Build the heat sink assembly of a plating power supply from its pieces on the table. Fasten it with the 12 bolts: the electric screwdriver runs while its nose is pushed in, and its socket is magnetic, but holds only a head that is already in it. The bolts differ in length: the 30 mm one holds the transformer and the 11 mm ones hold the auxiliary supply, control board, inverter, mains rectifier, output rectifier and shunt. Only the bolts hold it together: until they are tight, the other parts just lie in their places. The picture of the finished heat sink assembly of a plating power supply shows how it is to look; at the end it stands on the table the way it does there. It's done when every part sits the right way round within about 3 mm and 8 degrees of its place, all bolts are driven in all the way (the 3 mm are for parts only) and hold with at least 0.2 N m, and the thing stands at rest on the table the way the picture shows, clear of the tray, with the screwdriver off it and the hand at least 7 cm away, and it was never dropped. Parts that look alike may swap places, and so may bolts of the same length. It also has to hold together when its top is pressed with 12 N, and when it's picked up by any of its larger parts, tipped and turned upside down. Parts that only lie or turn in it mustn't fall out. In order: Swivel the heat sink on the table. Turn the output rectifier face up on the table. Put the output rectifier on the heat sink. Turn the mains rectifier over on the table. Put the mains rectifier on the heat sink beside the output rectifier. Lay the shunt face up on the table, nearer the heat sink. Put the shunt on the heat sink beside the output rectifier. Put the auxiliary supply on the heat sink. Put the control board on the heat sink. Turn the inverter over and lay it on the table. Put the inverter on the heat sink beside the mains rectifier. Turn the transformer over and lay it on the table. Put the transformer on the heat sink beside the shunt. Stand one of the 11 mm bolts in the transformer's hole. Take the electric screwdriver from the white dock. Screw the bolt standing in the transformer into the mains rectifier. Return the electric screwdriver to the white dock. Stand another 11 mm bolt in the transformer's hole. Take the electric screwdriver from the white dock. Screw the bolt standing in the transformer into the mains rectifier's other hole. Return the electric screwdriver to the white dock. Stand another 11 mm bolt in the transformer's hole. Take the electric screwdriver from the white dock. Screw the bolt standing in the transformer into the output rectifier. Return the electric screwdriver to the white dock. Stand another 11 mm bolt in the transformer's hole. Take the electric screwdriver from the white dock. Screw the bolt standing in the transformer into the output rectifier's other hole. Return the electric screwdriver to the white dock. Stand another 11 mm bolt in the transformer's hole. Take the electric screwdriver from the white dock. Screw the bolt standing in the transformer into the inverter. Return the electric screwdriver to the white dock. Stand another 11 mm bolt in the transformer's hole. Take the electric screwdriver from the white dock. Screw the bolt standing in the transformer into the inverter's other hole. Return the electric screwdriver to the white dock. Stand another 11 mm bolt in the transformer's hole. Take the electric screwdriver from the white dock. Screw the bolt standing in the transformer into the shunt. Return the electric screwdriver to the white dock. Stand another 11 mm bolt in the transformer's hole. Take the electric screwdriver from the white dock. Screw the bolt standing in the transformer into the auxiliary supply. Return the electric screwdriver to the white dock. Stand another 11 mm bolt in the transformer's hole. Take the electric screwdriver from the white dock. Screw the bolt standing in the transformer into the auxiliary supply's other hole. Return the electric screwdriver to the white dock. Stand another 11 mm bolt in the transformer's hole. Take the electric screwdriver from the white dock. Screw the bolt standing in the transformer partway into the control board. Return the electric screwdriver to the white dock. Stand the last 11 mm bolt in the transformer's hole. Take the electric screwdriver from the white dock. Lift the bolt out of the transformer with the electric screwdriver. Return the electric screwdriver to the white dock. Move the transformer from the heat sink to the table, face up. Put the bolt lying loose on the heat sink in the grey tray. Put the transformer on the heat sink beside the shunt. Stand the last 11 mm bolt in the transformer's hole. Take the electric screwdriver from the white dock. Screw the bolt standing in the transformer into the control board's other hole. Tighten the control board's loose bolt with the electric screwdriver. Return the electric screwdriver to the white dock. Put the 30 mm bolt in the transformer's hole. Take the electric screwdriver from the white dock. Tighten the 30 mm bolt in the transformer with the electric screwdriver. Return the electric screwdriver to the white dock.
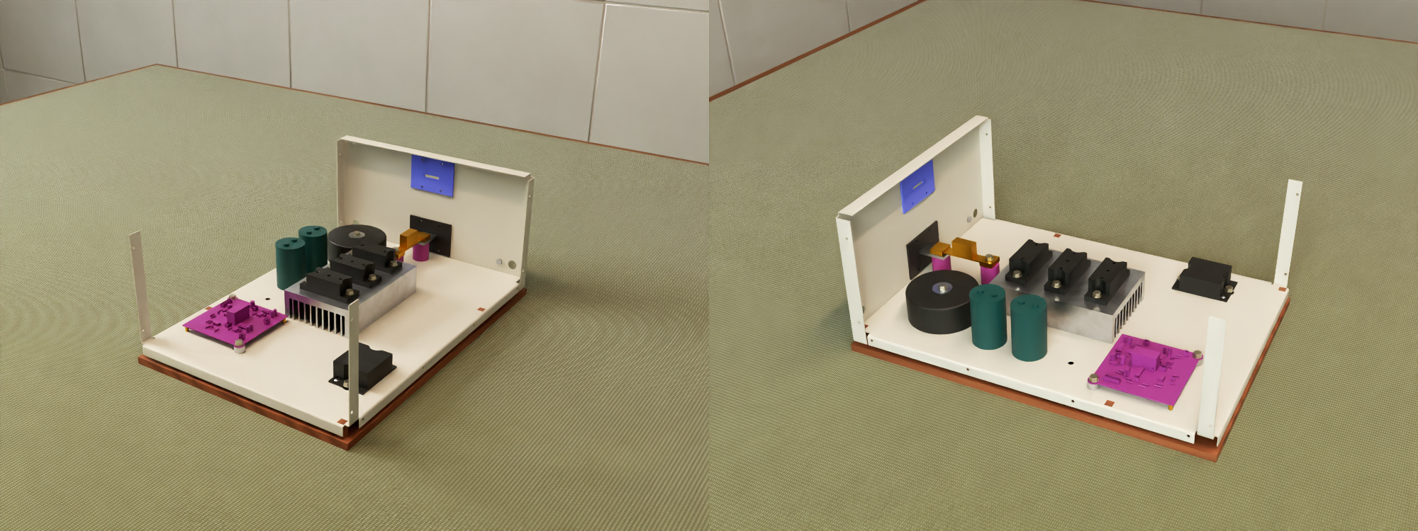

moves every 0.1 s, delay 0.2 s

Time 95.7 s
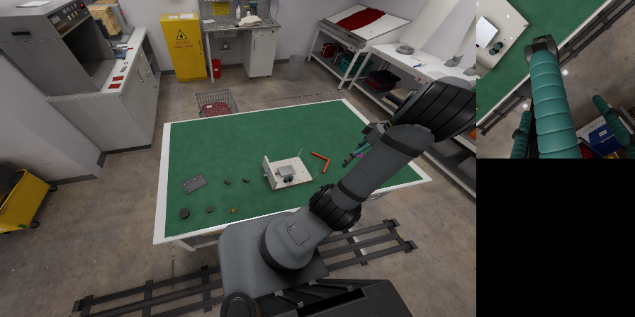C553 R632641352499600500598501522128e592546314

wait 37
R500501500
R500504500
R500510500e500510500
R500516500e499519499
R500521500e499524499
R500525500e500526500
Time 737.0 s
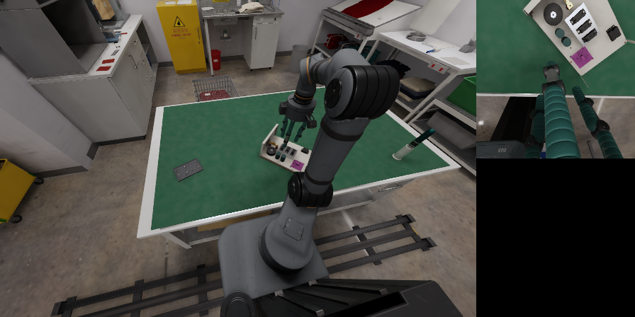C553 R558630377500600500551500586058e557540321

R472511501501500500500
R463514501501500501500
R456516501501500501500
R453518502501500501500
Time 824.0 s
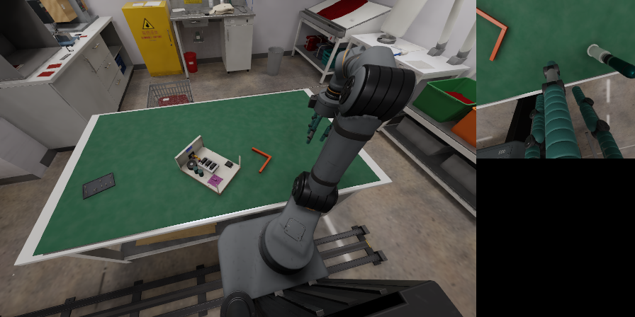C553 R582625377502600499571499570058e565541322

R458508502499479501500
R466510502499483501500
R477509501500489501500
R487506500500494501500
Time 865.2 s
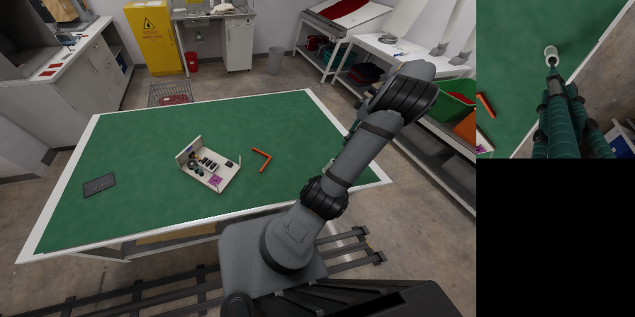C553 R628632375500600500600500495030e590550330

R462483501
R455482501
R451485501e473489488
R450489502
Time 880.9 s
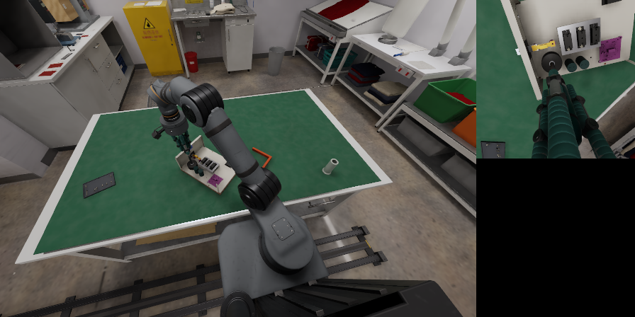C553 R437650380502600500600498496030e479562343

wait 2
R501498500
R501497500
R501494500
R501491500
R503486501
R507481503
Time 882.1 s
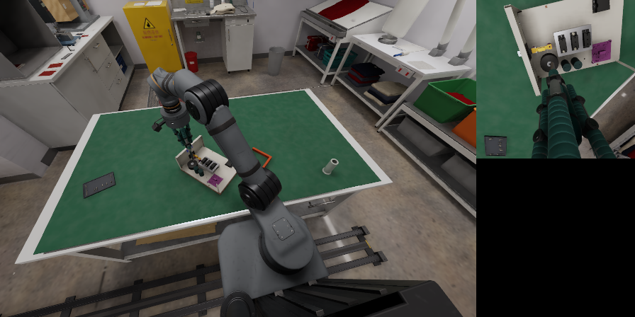C553 R442640382502600500600498496030e482559342

R527506511499500499500
R520511508
R511511504
R504507502
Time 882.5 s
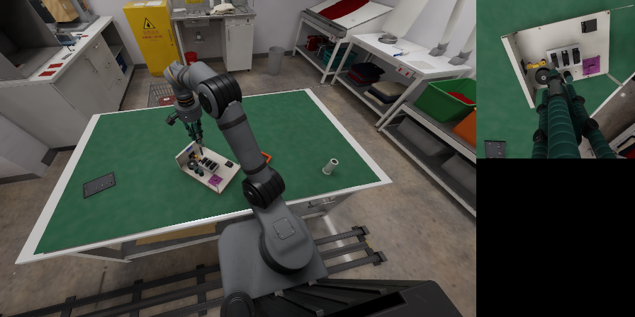C553 R454640388502600499600498496030e490556344

hold
R500500500
hold
hold
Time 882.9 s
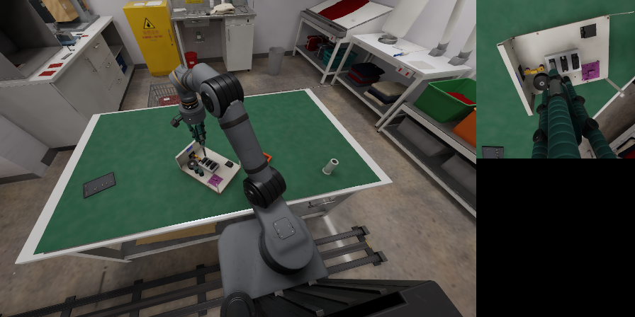C553 R456643389502600499600497496030e492556345

hold
hold
hold
hold
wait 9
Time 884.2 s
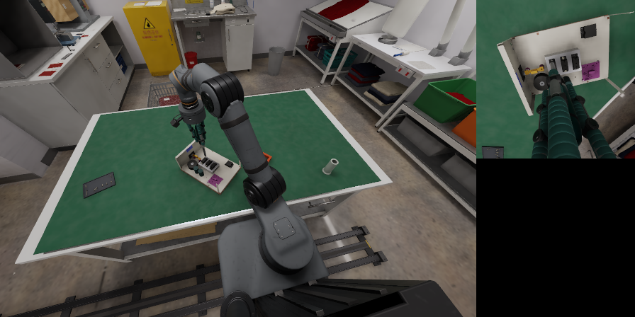C553 R456643389502600499600498496030e492556345

hold
hold
hold
hold
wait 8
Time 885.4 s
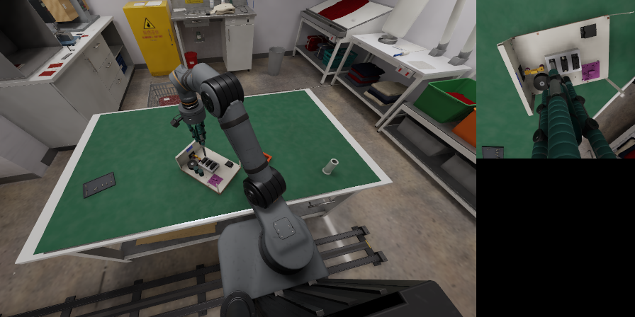C553 R456643389502600499600498496030e492556345

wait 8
R501500500
R501502501
R501503502500500501500
R501503501
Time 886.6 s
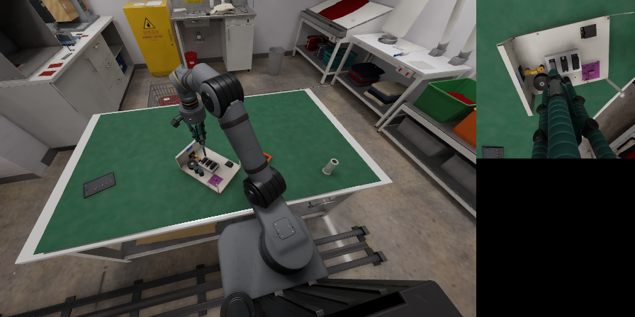C553 R457643389502600499600498496030e492556345

R501503500
R500502500
R499501500
hold
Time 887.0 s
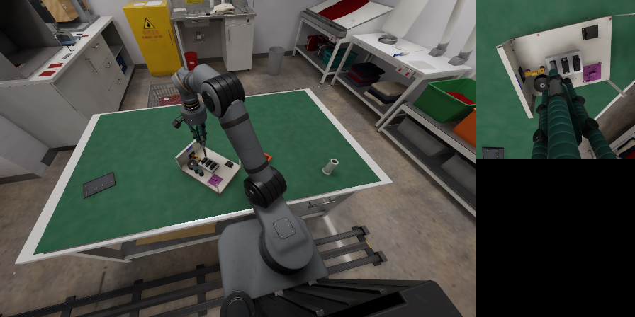C553 R457645389502600499600498496030e492557346

R500500500
hold
R500500499
R500501499
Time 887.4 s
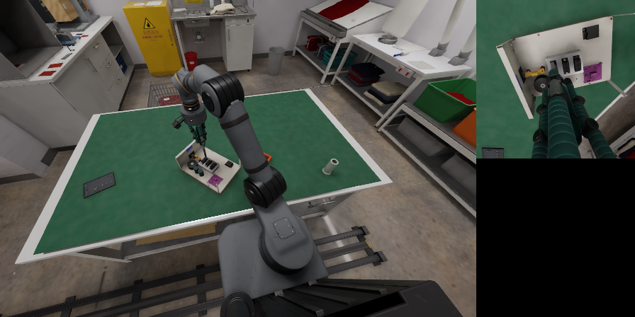C553 R457645389502600499600498496030e492557346

R500501500
hold
R501500500
hold
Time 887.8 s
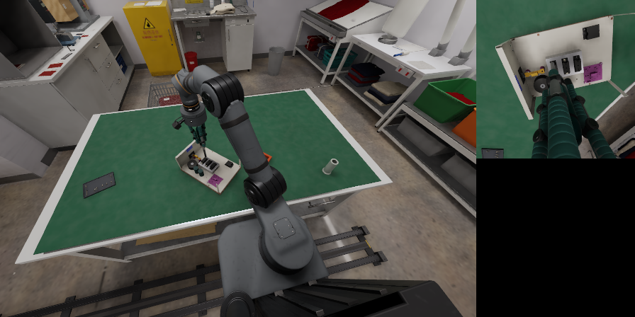C553 R457646389502600499600498496030e492557346

R500499500
hold
hold
hold
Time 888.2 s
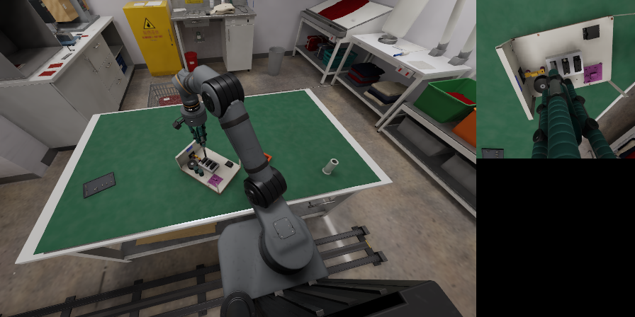C553 R457646389502600499600498496030e492557346

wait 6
R500498499
hold
R501498498
R502498498
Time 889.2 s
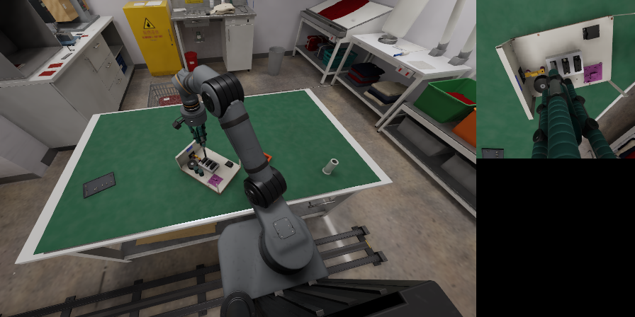C553 R457646389502600499600498496030e492557346

hold
hold
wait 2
R500499499
hold
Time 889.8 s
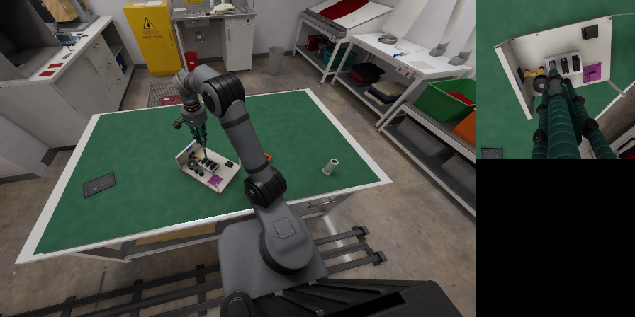C553 R457646389502600499600498496030e492556346

R500500500
R500501500
hold
hold
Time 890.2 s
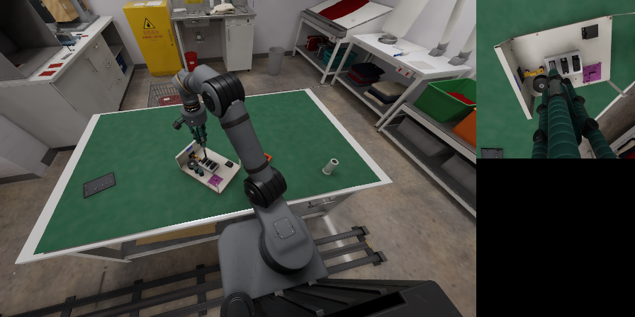C553 R457646389502600499600498496030e492556346

R500500500
hold
R500501500
hold
R501500499
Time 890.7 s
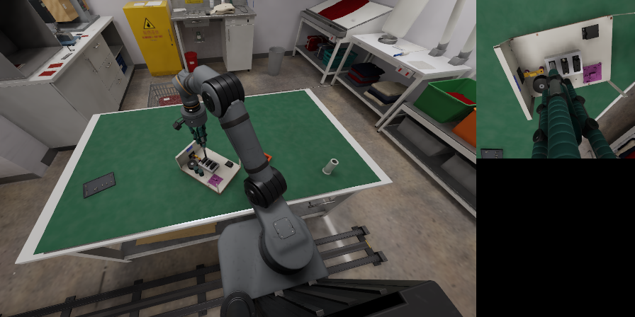C553 R457647389502600499600498496030e492557346

R501500500
R500500500
R500500500
R500500500
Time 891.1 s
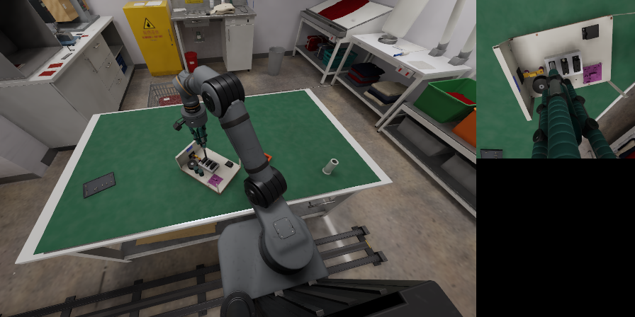C553 R457647389502600499600498496030e492557346

R500501500
hold
R500500499
R500499500
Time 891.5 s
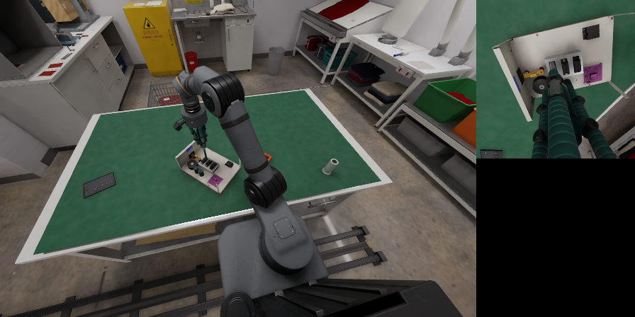C553 R457648389502600499600498496030e492557346

hold
hold
hold
hold
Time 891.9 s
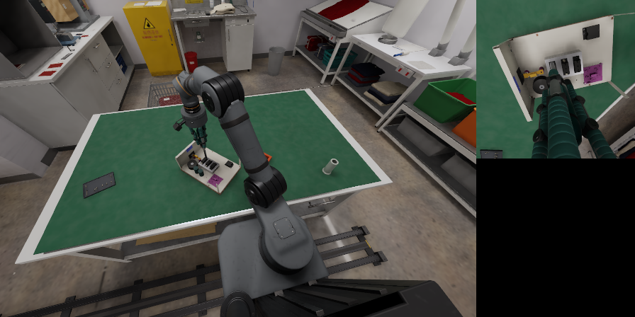C553 R457648389502600499600498496030e492557346

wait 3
R500499499
hold
hold
R501500500
R501500501
R500499501
R499499500
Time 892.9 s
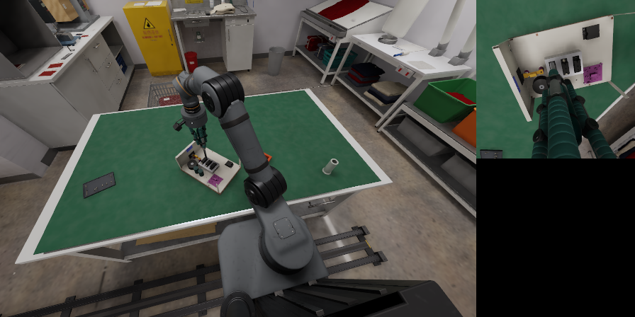C553 R457648389502600499600498496030e492557346

hold
R500499499
R501499499
hold
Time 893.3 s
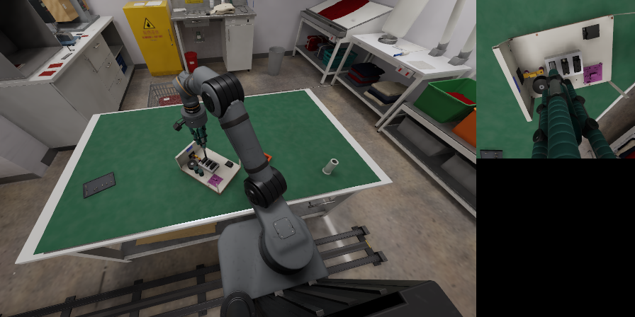C553 R457648389502600499600498496030e492557346

R501499501
hold
R500499501
R499500500
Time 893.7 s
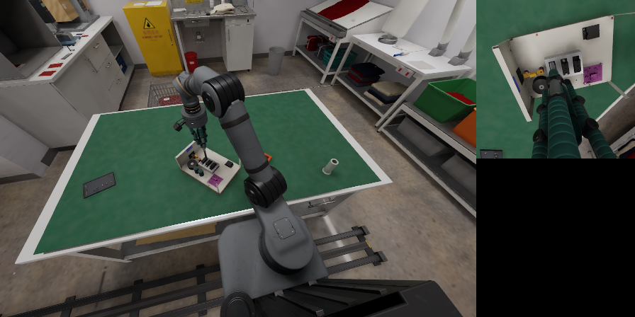C553 R457648389501600499600499496030e492557346

R499500499
R500499499
R501499499
hold
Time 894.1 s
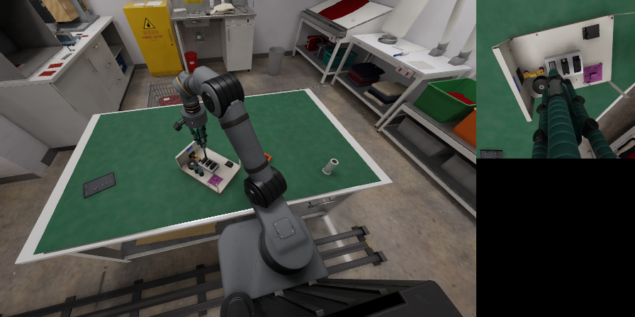C553 R457648389502600499600498496030e492557346

R501499501
hold
R500500501
R499500500
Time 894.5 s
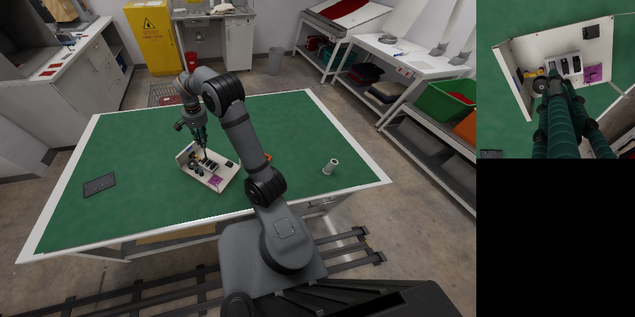C553 R457648389501600499600499496030e492557346

hold
R500500499
hold
R501500500
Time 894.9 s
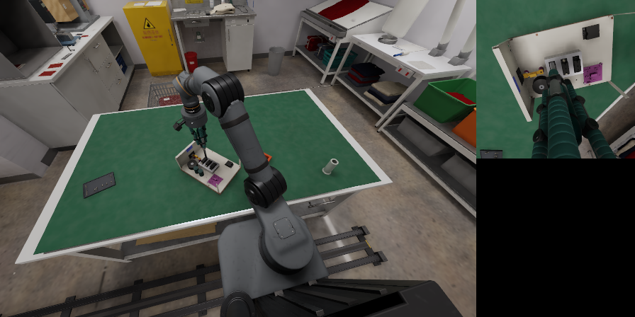C553 R457648389502600499600498496030e492557346

hold
hold
R500500500
hold
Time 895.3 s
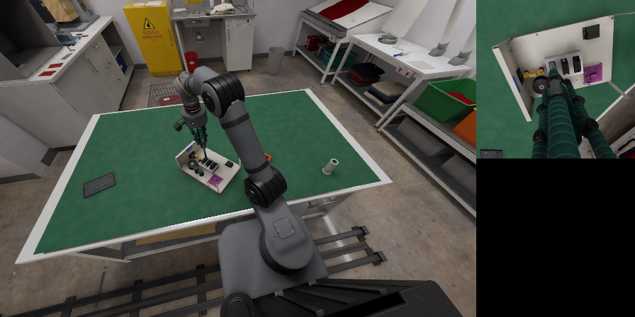C553 R457648389501600499600499496030e492557346

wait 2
R500501500
R500502500
R500503500
R500504500
hold
R500503500
hold
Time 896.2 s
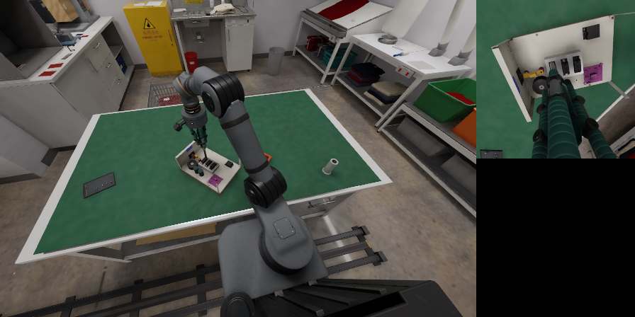C553 R457648389501600499600499496030e492557346

R500504500
hold
hold
hold
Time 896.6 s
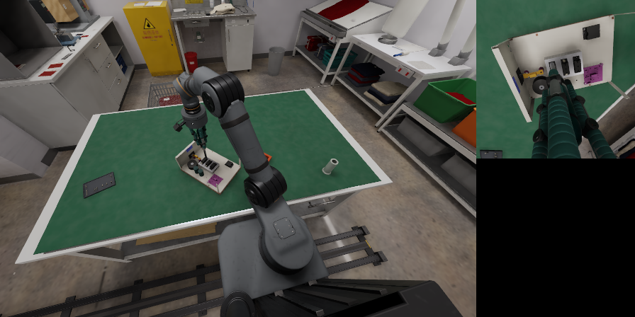C553 R457648389501600499600499496030e492557346

R500504500
hold
hold
hold
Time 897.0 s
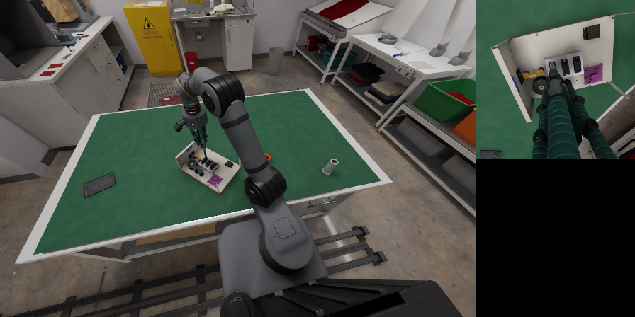C553 R457649389501600499600499496030e492557346

R500504500
hold
hold
hold
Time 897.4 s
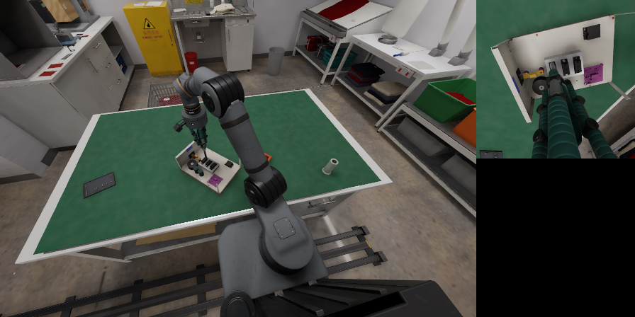C553 R457649389501600500600499496030e492557346

hold
R500504500
hold
hold
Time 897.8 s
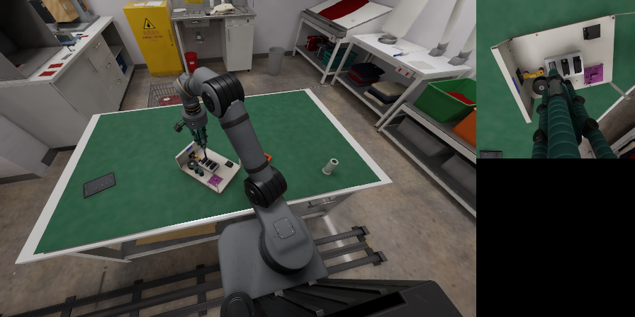C553 R457649389501600500600499496030e492557346

hold
R500504500
hold
hold
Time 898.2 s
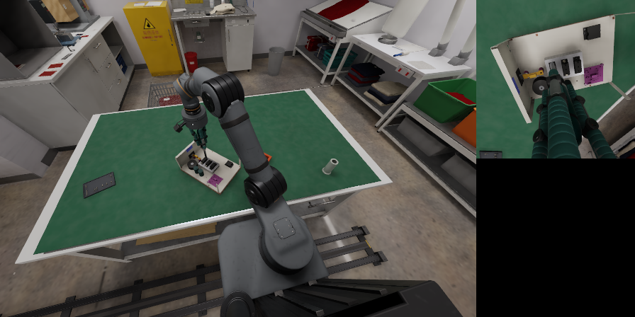C553 R457649389501600500600499496030e492557346

hold
hold
R500504500
hold
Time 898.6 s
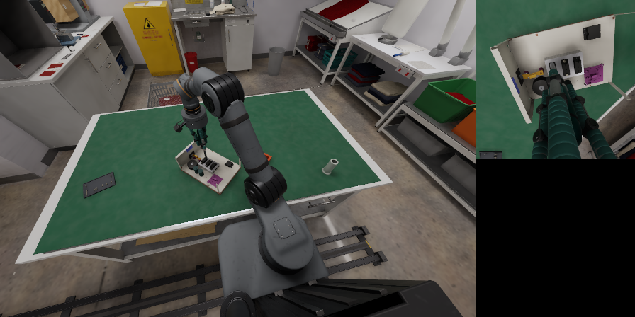C553 R457649389501600500600499496030e492557346

hold
R500504500
hold
hold
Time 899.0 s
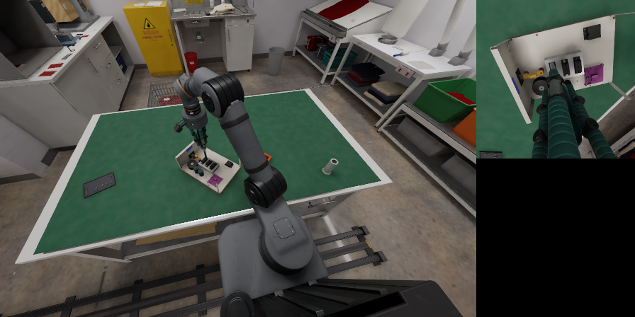C553 R457650389501600500600499496030e492557347

hold
R500504501
hold
hold
